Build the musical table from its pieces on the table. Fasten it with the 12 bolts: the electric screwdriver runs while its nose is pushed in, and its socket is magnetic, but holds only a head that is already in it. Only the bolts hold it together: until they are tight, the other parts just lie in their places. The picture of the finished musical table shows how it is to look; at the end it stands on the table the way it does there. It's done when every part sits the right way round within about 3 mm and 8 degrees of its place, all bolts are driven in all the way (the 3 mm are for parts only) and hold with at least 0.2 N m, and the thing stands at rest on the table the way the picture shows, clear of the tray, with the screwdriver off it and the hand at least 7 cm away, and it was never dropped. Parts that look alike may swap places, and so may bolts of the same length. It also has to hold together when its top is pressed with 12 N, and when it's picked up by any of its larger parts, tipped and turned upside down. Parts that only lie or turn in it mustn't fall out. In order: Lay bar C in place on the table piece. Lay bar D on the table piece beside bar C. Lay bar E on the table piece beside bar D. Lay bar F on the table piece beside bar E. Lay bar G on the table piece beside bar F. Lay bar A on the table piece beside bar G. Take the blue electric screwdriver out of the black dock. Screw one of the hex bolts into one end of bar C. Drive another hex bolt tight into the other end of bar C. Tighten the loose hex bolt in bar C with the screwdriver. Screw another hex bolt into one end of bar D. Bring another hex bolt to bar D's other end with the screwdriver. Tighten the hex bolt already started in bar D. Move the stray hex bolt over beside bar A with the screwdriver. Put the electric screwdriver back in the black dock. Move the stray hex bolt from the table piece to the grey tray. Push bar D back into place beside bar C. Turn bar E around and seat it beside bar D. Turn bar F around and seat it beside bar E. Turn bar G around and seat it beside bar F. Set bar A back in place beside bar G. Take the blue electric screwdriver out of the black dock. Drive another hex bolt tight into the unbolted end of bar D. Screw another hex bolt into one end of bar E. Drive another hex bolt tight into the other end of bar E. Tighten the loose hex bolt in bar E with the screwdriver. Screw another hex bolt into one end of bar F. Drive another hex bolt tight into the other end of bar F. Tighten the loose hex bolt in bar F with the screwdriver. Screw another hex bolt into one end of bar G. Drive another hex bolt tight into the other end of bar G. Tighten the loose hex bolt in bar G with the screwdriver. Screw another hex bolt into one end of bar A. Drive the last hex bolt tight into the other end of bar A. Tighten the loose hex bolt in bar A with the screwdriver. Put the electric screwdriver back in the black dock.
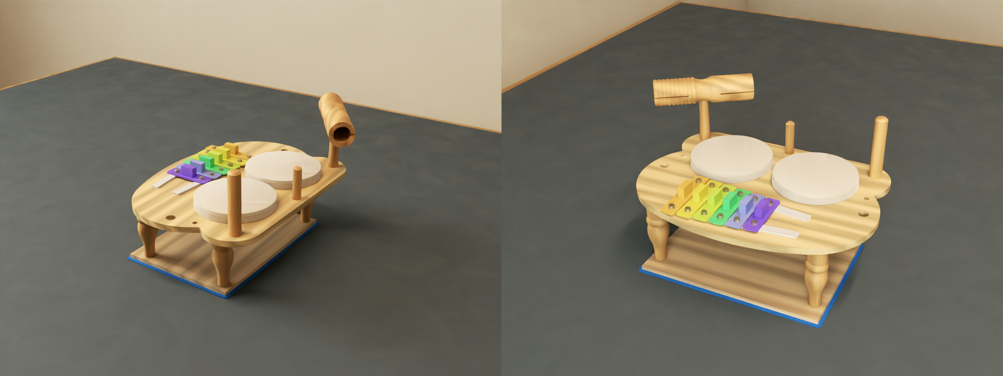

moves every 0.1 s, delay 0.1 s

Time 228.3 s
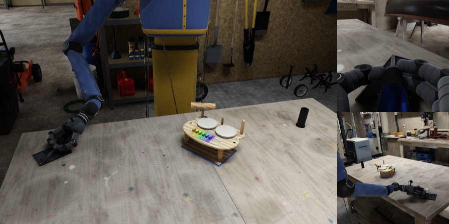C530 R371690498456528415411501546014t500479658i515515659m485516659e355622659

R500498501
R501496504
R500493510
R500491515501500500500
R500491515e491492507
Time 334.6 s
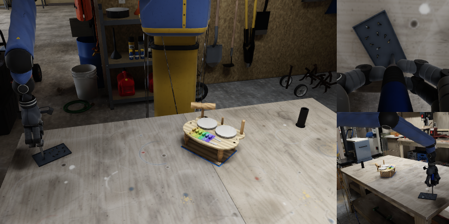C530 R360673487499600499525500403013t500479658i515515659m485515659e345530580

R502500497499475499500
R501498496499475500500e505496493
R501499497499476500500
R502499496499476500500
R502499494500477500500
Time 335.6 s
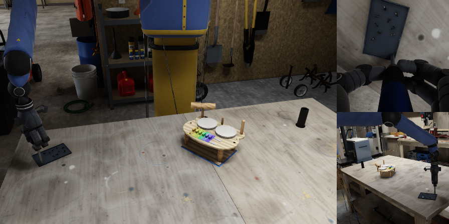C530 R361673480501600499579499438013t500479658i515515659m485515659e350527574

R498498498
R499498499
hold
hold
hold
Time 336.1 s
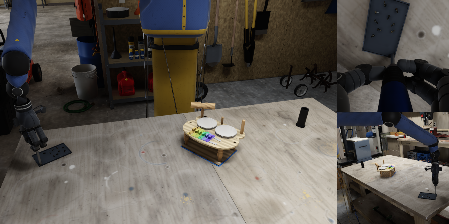C530 R360673479501600498579498438013t500479658i515515659m485515659e350527574

hold
hold
R501497500500501500500
R501493501500504500500
R502490502500507500500
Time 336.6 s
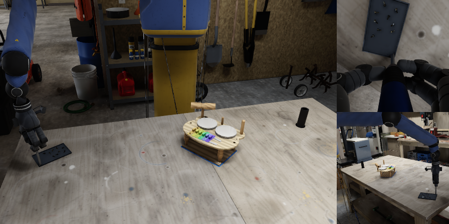C530 R360673479501600499578498437013t500479658i515515659m485515659e350527574

R502491503500514500500
R502494504500520500500
R502496504500524500500
R502496504500525500500
R502496504500526500500
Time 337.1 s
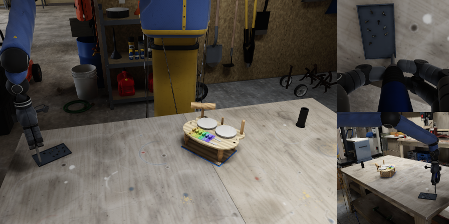C530 R360670480500600498552498415013t500479658i515515659m485515659e348529576

R501496504500526500500
R501497505500526500500m500489495
R501498504500526500500e502508499
R502497504500527500500
R503497503500526500500
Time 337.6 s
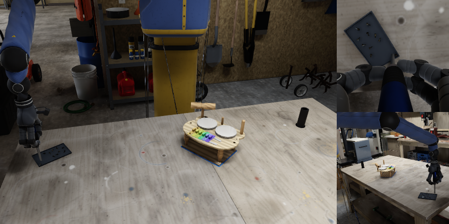C530 R360670482500600499504499400013t500479658i515515659m485515659e346532579

R503498503500526501500
R502498503500526500500
R501498503500526500500e502508498
R501497503500526500500
R502496503500526500500
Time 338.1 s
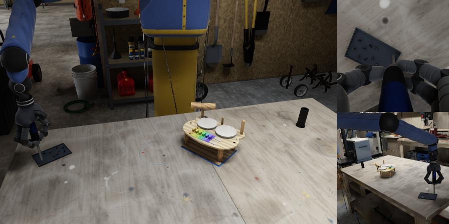C530 R361670483499600499456499410013t500479658i515515659m485515659e345536581

R502497504500526500500
R502498505499525499500
R500498507497524498500e493507511
R497499511492522494500
R495500515487519491500
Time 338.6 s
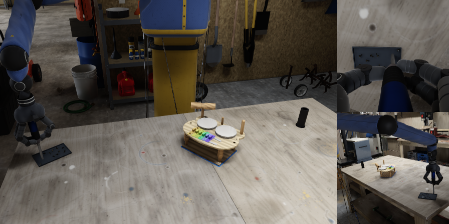C530 R361670485501600496419499441013t500479658i515515659m485515659e342539585

R495499514488513493500
R498498510491507495500
R501499506493505496500
R501500506494505497500
R502500506494505497500e490511522
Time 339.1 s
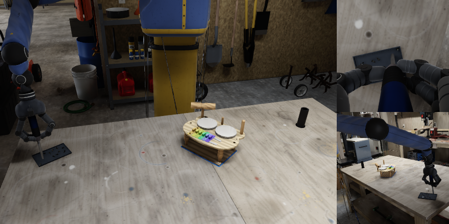C530 R359671489508597478409499459013t500479658i515515659m485515659e330542605

R500499508494506497500e490520527
R500499509494505497500e492524527
R501499507494505498500e495523525
R502500506494505499500e497524523
R502500506494504499500e497524523
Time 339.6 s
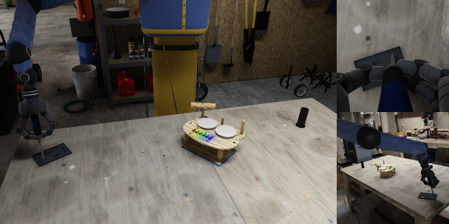C530 R359671492510594467405499469013t500479658i515515659m485515659e325551618

R501500506495504498500e497523522
R502499506495505498500e498521522
R501499506494505498500e499520522
R502500506494505499500e500520522
R502501506494505499500e501521522
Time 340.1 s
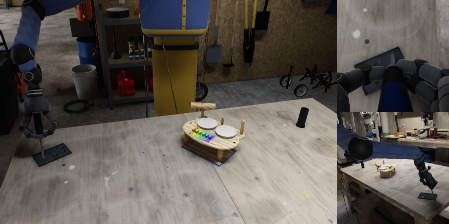C530 R359672495509590458403499478013t500479658i515515659m485515659e323562631

R503501506494506499500e501520523
R503502507493506499500e501519523
R503502507493506499500e501517522
R503501507493506499500e502514520
R504501507493506500500e502513520
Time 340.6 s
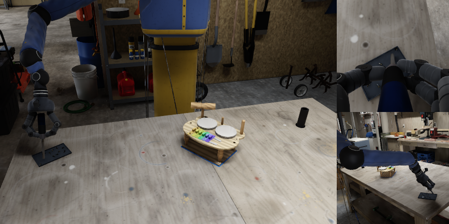C530 R360674497505584447401499489013t500479658i515515659m485515659e323571644

R506503508491508500500e502513523
R507505509489510500500
R508505511487511500500
R510507511485512501500
R512509511484514501500
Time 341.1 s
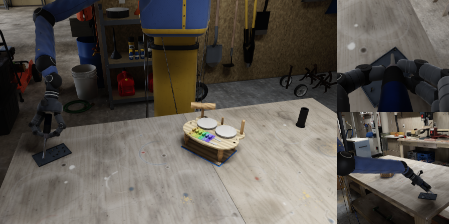C530 R363677501495573432400499506013t500479658i515515659m485515659e324577656

R514510511483515502500
R515510509484514504500e527553521
R514511508485514504500
R513511506485514505500
R513511503485514506500
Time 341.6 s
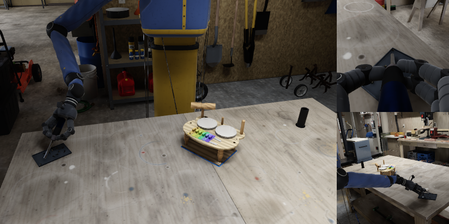C530 R368682505473552419405500532013t500480658i515515659m485514659e334597667

R512511503488512506500
R510506502491509505500
R508502500494506503500
hold
hold
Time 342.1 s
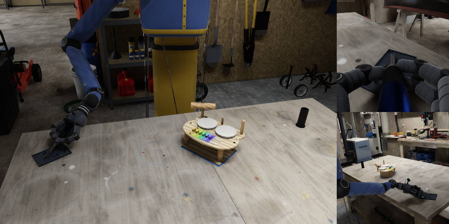C530 R372687506456536418412500547013t500480658i515515659m485514659e351618666

R501497500
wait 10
Ri500485491
hold
hold
R501498500
R500499498
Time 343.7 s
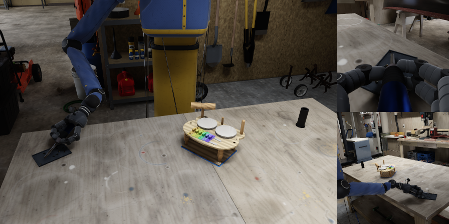C530 R372686506456535418412500547013t500480658i515515659m485514659e352620666

R500499497
R500499496
R499499496
R499499495
R500500496
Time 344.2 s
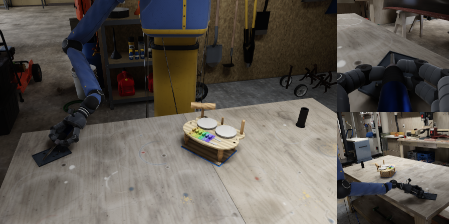C530 R371687503456535418412500547013t500480658i515515659m485514659e353620664

R500500497
R500499497
R501498497
R501499499
hold
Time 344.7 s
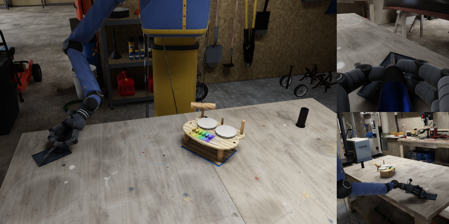C530 R371688501456535418412500547013t500480658i515515659m485514659e354621663

R501499501
R501500500
hold
R501499501
R501499501
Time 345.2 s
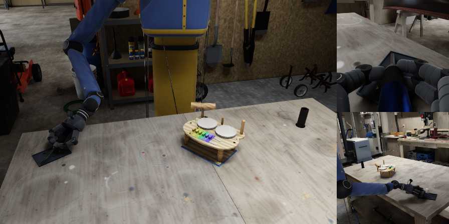C530 R371689501456535417412500547013t500480658i515515659m485514659e355622663

R501500501
hold
R501500501m500489494
R501500501
R501497501i500485492
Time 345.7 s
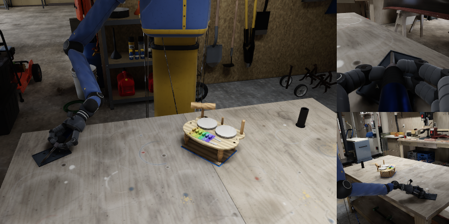C530 R371690501456535417412500547013t500480658i515515659m485514660e355622663

hold
hold
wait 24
Rm500488493
R500498500i500486493
R500498499
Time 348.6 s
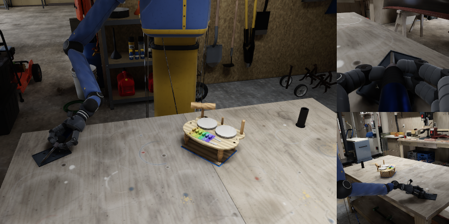C530 R371689501456535418412500547013t500480658i515515659m485514659e355622663

R499499498
R499499498
R499499498
R499499498
R500499497
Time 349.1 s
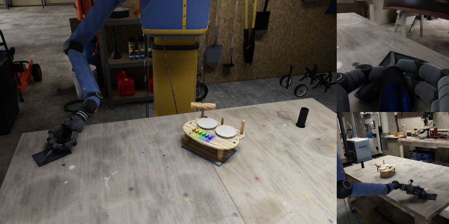C530 R370690500456535417412500547013t500480658i515515659m485514659e355622662

R501498497
R502498497
hold
R501499498
R502499497
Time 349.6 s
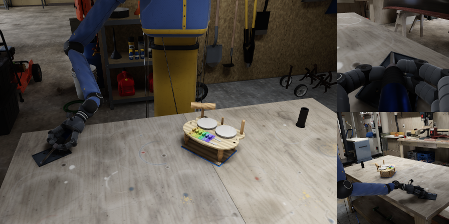C530 R370690499456535418412500547013t500480658i515515659m485514659e356623662

R502499497
hold
R500499498
R499499498
R499500497
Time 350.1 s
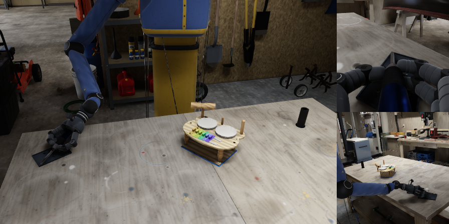C530 R370690498455535418412500547013t500480658i515515659m485514659e356623661

hold
R500500497
hold
hold
hold
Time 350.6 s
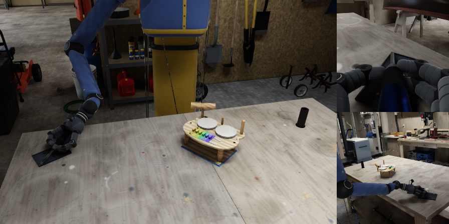C530 R370690498455535417412500547013t500480658i515515659m485514659e357623661

hold
hold
hold
hold
hold
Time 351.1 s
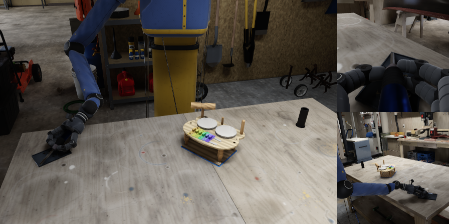C530 R370690498455535417412500547013t500480658i515516659m485514659e357623661

hold
R500499500
R501499501
R501498502
R502496506
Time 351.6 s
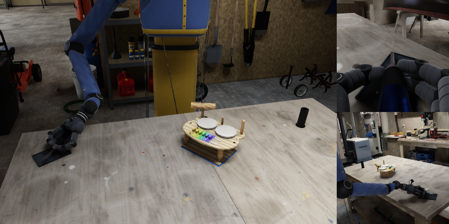C530 R370690498456535417412500547013t500480658i515516659m485514659e356623661

R502493513
R502491517e491492509
R501492514
R501495509
hold
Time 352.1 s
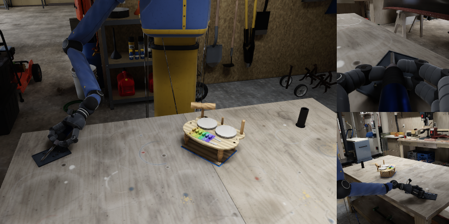C530 R370687504456535417412500547013t500480658i515516659m485514659e353620665

hold
hold
Ri500485492
hold
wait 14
R501496501
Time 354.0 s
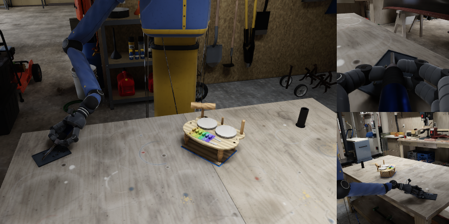C530 R371687504456535417412500547013t500480658i515516659m485514659e353620666

R502487502
R505476502501499500500
R514469504503495499500e480479503
R524467506505490498500
R532471506508484498500e465459504
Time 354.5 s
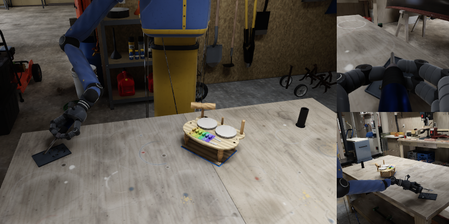C530 R375678505461538416409500542013t500480658i515516659m485514659e349616667

R538477506510480498500
R539480505512478498500e464450495
R539481503514477498500
R536481502514476499500
R534481502514476500500m500488493
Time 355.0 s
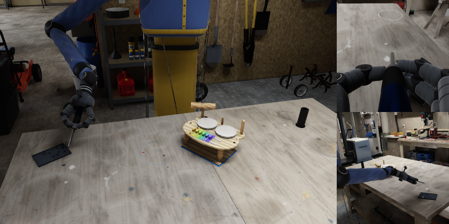C530 R396667507493556417400497507013t500480658i515516659m485514659e332595665

R533481499515476501500e485468471
R532482497515476502500
R529484496514477503500
R528486496513478504500e508502463
R529486495513479504500
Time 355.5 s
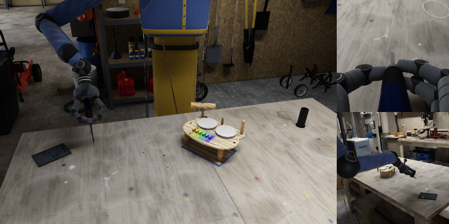C530 R414659506521574436407495464013t500480658i515516659m485514659e327583651

R531486494512480505500
R533485493511480507500
R533486492511479507500
R535485492510479508500
R538485492510479509500
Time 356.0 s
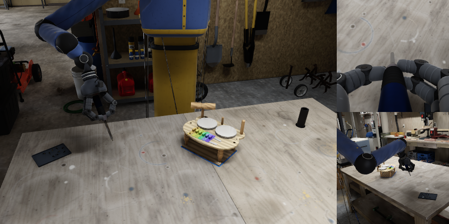C530 R431653503532587461428496431013t500480658i515515659m485514659e337587625

R539487493509480510500
R536488495507483509500
R531491497505486508500e527490454
R528492496505487507500e520478456
R528492497504487507500e517467455
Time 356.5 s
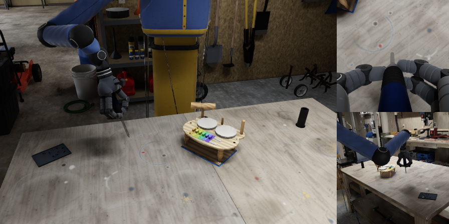C530 R450648500526595483456496410013t500480658i515515659m485514659e355582591

R529491497504487507500e517462455
R530491498503487507500e520461457
R532491497503486508500e525461457
R535492498503485508500e531460455
R540491499502483509500e539457453
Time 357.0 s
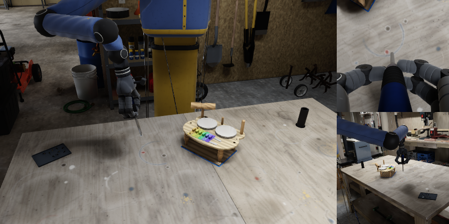C530 R465646498517598493479496402013t500480658i515515659m485514659e364566572

R543490501501482510500e546457454
R549489502501481511500e554456455
R551491505500481511500e560454458
R551491505499481510500e564447462
R550492506499482507500e559446470
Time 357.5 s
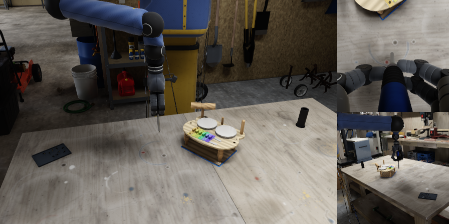C530 R490642499500600497515497401013t500480658i515515659m485514659e391541546

R549492506500482503500e553449478
R549492507500482500500e551450483
R549491507500483499500e550455488
R545495506500486499500e543477492
R537503505501490499500
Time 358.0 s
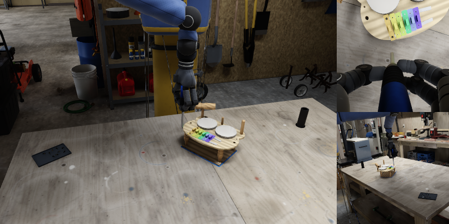C530 R518640502496600495548498412013t500480658i515515659m485514659e427511533

R525505502500493499500
R512509502
R504509502500499499500
hold
hold
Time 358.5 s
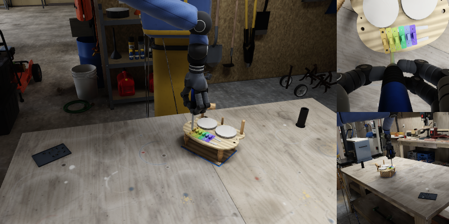C530 R525644502497600496554498416013t500480658i515515659m485514659e432514532

hold
hold
hold
hold
hold
hold
hold
Rt500515492
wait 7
R502499501
R503501501e506500499
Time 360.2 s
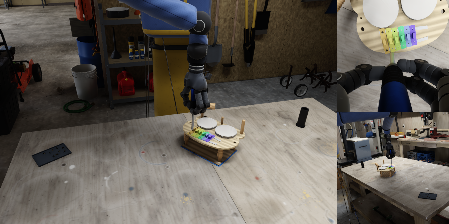C530 R525644502498600496554497416013t500480658i515515659m485514659e432515532

R503502502
R504502502
R503503503
R503500501
R503501501
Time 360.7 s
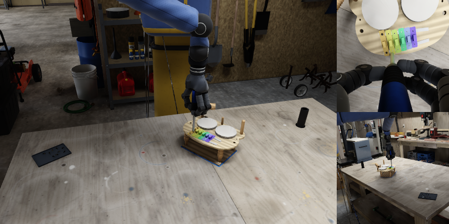C530 R526646503498600496554498416013t500480658i515515659m485514659e433515532

R503502502
R502502502
R501503501
R501503501
R501501501
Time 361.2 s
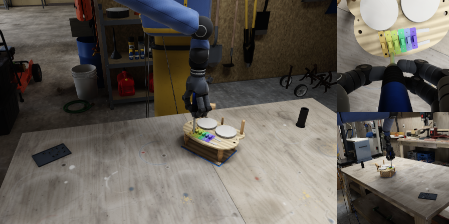C530 R527649503498600496554498416013t500480658i515515659m485514659e434517532

R501500501
hold
R501500501
R502500501
R502500501
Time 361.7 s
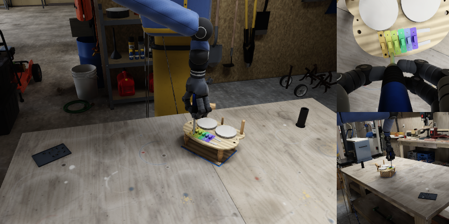C530 R527650503498600496554498416013t500480658i515515659m485514659e434518532

R501500501
R500500501
R500500501
hold
R501498501
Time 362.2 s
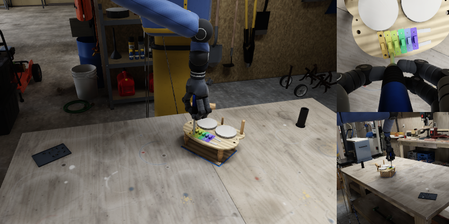C530 R527650503498600496554498416013t500480658i515515659m485514659e434519532

hold
Ri500485491
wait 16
R501497502
hold
R501498502
hold
R501500502
R501501502
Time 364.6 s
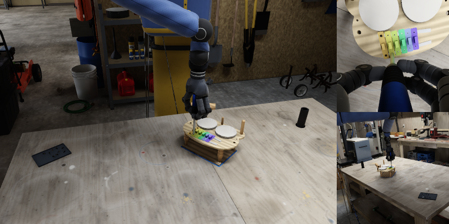C530 R527651503498600495554497416012t500480658i515515659m485514659e434519532

R501501501
R501502501
R501504501
hold
R501503501i500485492
R501502502
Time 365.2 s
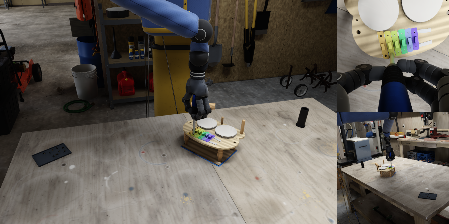C530 R527651503498600495554497416012t500480658i515515659m485514659e435519532

hold
R500502501
R499502501
hold
R499502500
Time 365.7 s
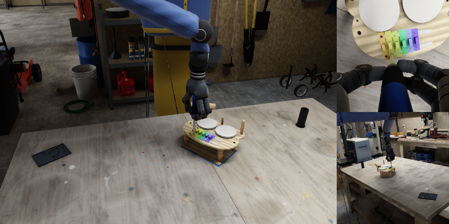C530 R527651504498600496554498416012t500480658i515515659m485514659e434520532

hold
R501501500
hold
hold
hold
